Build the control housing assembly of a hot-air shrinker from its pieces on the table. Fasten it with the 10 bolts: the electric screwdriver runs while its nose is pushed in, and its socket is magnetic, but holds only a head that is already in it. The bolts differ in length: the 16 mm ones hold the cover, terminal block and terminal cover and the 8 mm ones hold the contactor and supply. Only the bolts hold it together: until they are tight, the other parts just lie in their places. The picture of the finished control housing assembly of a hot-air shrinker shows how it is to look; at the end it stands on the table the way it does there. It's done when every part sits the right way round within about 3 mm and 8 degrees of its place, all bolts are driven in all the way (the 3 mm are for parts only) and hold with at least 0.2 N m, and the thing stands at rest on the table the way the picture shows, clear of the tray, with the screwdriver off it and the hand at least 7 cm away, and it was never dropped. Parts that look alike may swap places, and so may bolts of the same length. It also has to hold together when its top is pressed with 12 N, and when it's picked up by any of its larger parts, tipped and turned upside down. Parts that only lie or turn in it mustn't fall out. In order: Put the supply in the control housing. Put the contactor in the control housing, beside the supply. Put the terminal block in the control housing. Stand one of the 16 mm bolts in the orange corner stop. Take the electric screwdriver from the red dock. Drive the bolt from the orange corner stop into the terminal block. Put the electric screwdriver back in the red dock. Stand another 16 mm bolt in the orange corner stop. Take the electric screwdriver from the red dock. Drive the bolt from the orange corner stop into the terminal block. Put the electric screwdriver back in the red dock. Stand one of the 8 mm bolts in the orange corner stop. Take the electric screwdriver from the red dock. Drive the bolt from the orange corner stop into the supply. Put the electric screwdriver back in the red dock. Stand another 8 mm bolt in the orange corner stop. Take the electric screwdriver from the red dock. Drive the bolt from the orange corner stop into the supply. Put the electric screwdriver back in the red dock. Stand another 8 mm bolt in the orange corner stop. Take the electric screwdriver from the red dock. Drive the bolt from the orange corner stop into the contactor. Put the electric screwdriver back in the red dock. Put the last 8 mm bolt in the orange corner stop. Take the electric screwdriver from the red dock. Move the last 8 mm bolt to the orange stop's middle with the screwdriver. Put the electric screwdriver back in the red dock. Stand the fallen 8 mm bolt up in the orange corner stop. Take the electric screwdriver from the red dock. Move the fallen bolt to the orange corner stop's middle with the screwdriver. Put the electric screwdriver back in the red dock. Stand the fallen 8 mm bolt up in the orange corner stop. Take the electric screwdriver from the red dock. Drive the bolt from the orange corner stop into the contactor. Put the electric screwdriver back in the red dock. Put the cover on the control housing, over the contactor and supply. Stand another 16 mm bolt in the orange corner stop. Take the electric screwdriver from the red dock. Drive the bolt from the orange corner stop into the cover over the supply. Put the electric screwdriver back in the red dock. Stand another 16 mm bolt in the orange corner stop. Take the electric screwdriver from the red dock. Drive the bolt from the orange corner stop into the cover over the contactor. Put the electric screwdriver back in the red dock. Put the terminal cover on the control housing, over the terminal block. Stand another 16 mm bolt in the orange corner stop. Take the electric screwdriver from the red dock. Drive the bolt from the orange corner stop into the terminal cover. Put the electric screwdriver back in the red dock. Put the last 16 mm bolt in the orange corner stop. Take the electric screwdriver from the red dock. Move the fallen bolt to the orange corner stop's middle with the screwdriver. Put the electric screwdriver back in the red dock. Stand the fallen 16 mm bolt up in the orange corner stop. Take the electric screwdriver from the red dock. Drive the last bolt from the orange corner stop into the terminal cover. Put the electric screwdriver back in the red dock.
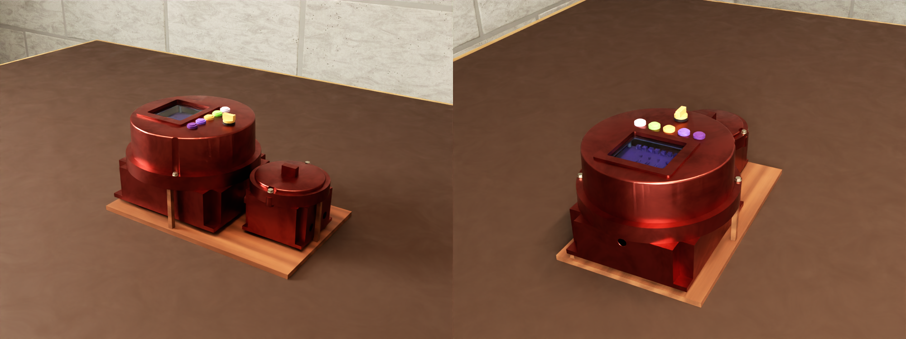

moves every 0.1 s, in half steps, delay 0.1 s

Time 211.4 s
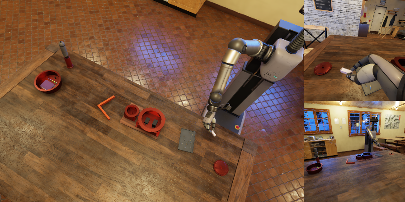C558 R613756359539574445419500442001t514530604i513550604m506537556r491535550e630671444

B527456500
B530451500
B533447500
B535444500
